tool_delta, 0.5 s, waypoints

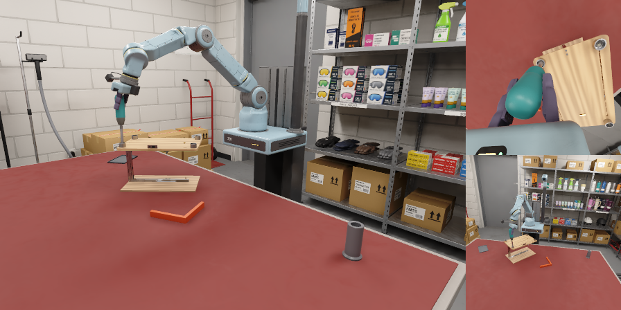R -426 121 1173, -33 94 -5, 14 10 99, 34. Base. Camera 450, 0 26 97, 100 -1 0

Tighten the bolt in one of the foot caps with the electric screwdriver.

R499500502500500500466
